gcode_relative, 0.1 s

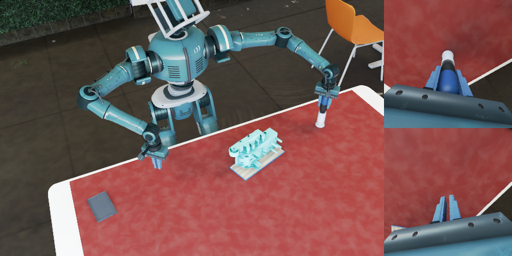R 410 -270 143, 0 0 -100, -70 -72 0, 9. L 369 648 141, -2 0 -100, -77 -63 1, 34. Base. Camera 1615 -470 1454, -71 22 -67, 36 93 -7

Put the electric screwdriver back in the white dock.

T1 G91 G1 X0.0 Y0.0 Z0.0 A0.0 B0.0 C0.0 S9.3
T2 G91 G1 X0.0 Y0.0 Z0.0 A0.0 B0.0 C0.0 S54.3
